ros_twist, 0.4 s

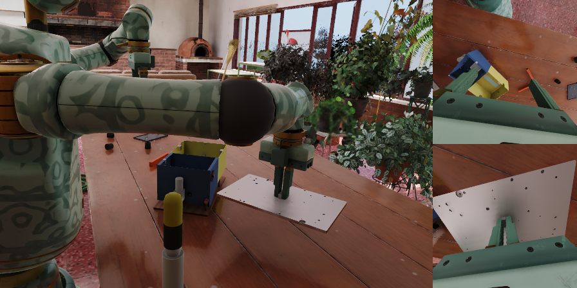R 583 -216 139, 0 0 -100, 53 -85 0, 8. L 345 226 308, 0 0 -100, 0 100 0, 110. Base. Camera 159 -786 459, 39 87 -29, 92 -39 4

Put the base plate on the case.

right_twist: {linear: {x: -0.007, y: 0.076, z: 0.049}, angular: {x: 0.00, y: 0.02, z: -1.02}}
right_gripper: {position: 0.000}
left_twist: {linear: {x: 0.000, y: 0.000, z: 0.000}, angular: {x: 0.00, y: 0.00, z: 0.00}}
left_gripper: {position: 0.110}
cmd_vel: {linear: {x: 0.000, y: 0.000}, angular: {z: 0.000}}
